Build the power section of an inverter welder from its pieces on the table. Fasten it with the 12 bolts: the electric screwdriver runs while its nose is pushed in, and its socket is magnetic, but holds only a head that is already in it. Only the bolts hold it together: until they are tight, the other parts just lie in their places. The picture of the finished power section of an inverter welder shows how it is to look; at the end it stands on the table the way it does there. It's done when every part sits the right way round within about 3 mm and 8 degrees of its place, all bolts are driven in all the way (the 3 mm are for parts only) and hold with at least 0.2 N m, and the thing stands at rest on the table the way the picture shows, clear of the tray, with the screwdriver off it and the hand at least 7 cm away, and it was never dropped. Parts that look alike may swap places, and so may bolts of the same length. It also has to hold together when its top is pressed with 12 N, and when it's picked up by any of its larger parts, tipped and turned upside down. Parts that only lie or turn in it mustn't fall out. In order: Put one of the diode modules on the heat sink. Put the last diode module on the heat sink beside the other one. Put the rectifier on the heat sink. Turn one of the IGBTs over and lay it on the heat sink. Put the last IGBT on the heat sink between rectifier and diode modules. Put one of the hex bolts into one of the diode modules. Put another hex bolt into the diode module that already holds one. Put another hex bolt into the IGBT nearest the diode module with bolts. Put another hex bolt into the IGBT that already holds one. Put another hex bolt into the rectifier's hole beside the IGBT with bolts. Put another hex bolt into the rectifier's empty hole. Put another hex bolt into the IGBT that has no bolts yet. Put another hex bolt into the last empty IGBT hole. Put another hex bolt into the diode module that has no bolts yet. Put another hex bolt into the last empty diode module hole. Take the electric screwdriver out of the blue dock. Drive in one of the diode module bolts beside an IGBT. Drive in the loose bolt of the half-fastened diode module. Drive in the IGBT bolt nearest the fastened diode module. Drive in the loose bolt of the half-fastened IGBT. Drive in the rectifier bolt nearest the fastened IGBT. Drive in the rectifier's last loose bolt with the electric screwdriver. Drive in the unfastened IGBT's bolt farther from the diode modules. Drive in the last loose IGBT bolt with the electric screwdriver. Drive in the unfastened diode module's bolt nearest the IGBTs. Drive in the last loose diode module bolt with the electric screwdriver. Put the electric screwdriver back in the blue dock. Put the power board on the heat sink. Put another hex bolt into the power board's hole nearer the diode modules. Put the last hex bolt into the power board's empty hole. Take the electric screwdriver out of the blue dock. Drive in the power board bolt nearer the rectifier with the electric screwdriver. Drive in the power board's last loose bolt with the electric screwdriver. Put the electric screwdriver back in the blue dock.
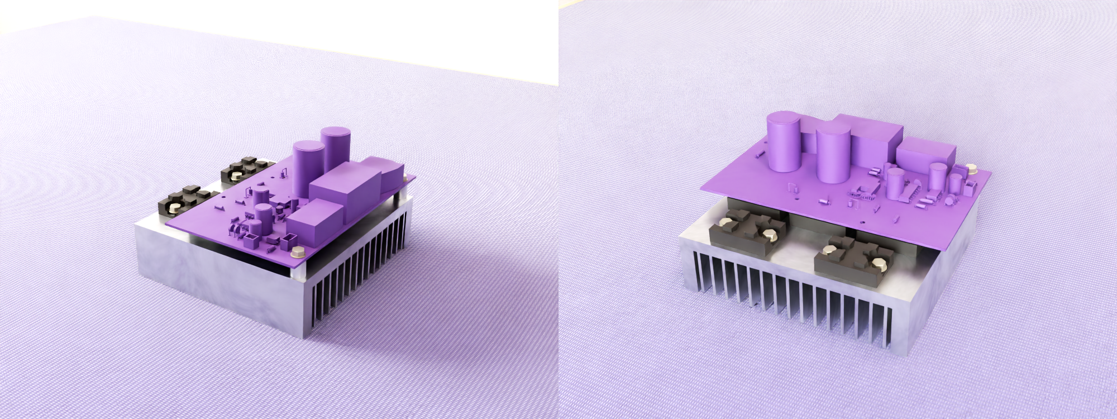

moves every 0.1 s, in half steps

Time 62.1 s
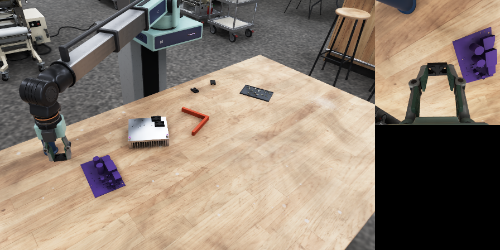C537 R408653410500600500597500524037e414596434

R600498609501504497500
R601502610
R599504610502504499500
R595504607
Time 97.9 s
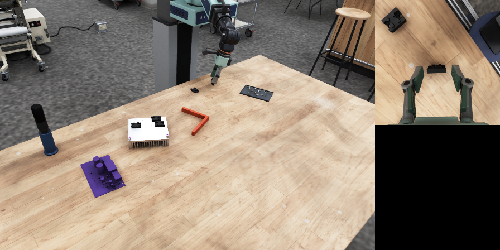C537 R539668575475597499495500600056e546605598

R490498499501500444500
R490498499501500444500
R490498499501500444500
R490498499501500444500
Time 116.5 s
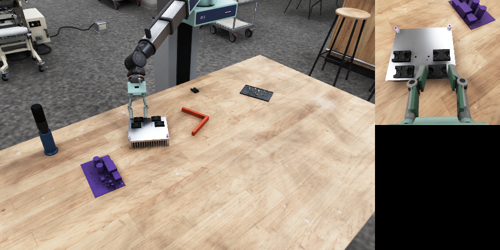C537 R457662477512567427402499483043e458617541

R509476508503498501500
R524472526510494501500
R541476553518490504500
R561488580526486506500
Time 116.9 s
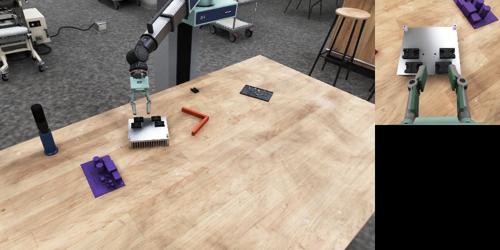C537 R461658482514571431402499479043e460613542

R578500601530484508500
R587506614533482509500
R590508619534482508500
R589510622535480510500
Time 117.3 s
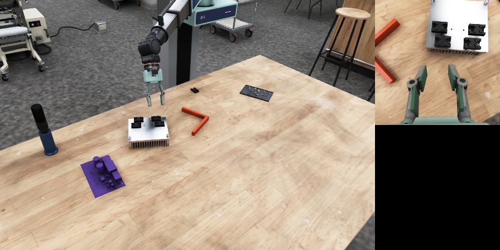C537 R474658499516583446405499470043e471607552

R588512623536480512500
R589512622535480513500
R588512620535480513500
R588510620536480514500
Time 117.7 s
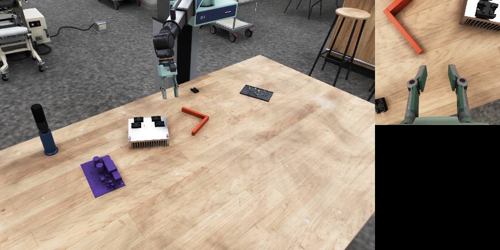C537 R488660518515592464408499460043e484603561

R586508619534480515500
R583506618534480515500
R583506618532480516500
R584506620533480518500
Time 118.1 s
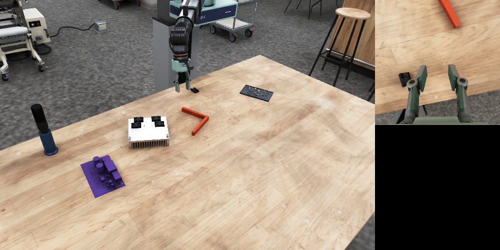C537 R501661537509598482413499450042e498601570

R583510614530482517500
R577518599528484517500
R560524574521488513500
R538526547517492509500
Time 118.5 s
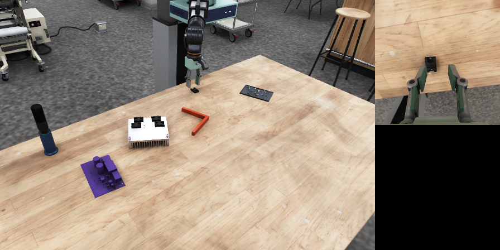C537 R513664552501600497418499443043e512601578

R522524527
hold
hold
hold
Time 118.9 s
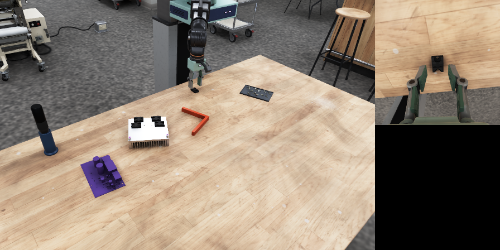C537 R515667554500600500419500442043e515603579

hold
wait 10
R500504500
R500514500
R502524499500498500500
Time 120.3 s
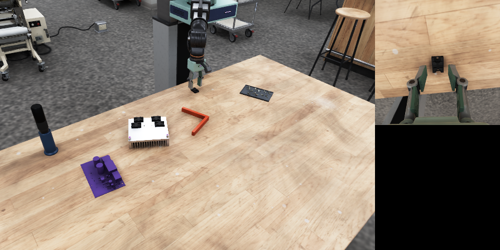C537 R515668554500600500419500442042e515604578

R502530499
R502528499
hold
hold
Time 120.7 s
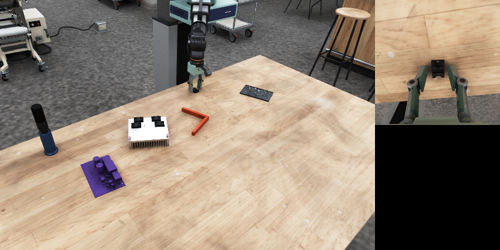C537 R515672554500600500419500441043e515607578

hold
R500502500500500500471
hold
hold
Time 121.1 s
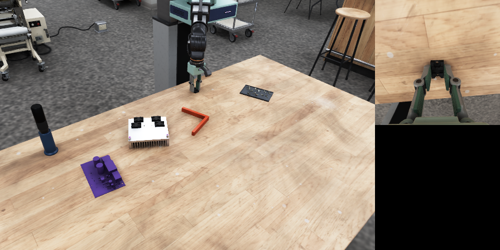C537 R515672554499600500419499441024e515608578

hold
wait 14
R500496500
R500488500
R499470498
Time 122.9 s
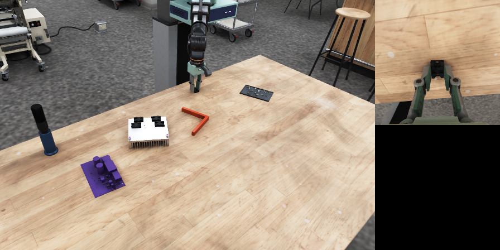C537 R515671554500600500419500441024e515607578

R499446498
R496426493500498500500
R489416481500494500500
R477420460500486500500
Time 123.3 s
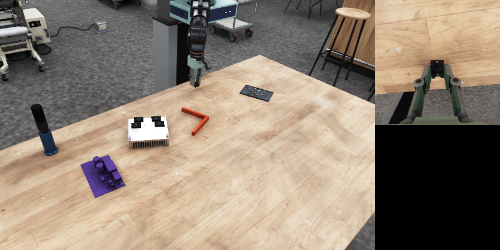C537 R514661553500600500420500440024e515599578

R463438431500476500500
R451460406500466500500
R441478387500460500500
R432488380500456500500
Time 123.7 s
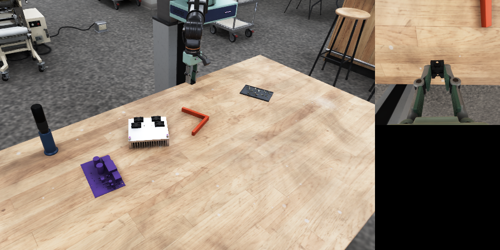C537 R508653541500600500430500429024e509593565

R427494376500454500500
R426498377498454501500
R429504375498454501500
R430506376498454501500
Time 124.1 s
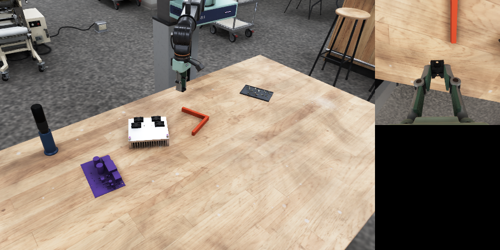C537 R498653524500600500447500415024e499593545

R429504375500454500500
R428500373500454500500
R427500371500454500500
R429502370500452500500
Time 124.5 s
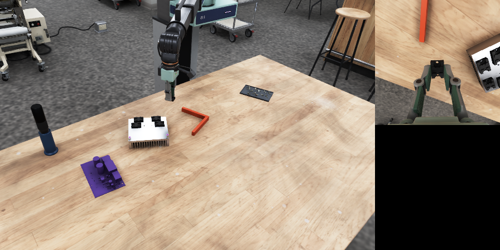C537 R487653504500600500470500405024e489593525

R430502372500452500500
R432502375500454500500
R433502377499454498500
R440508385499458498500
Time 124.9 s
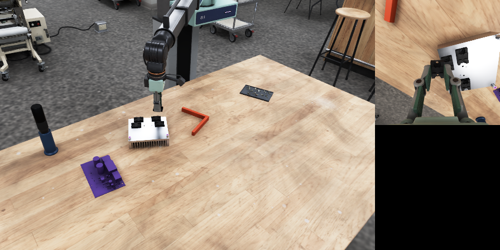C537 R475654481500600501499501400024e479594505

R448520401498464501500
R460530426498474501500
R475534456498484501500
R488530479
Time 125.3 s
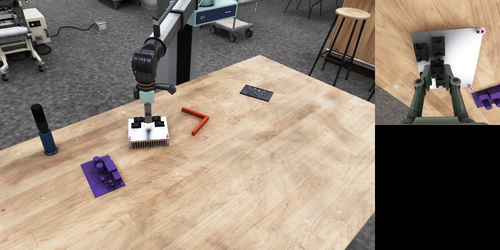C537 R468657468500600501516501401024e473598491

R495520491
hold
hold
R500502500
